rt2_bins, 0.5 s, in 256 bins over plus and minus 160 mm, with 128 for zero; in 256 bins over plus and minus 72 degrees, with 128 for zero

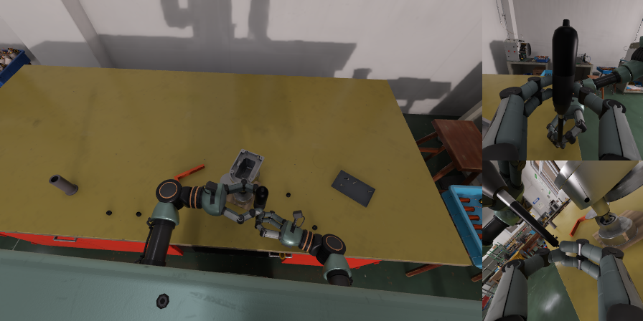R 340 -21 114, 33 94 -6, 73 -29 -62, 0, tips 0 -5 129, 12 4 130, -12 4 129. L 340 -18 256, 0 -100 2, -100 0 0, 26, tips 0 22 145, 12 -21 146, -12 -21 146. Base. Camera 123 5 799, 54 5 -84, 10 -100 0

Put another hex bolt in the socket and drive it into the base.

0 126 129 129 136 152 128 255 128 128 128 128 128 128 128 128 128 127 128 128 128 128 128 232 128 128 128 128 128 128 128 129 127 128 128 128
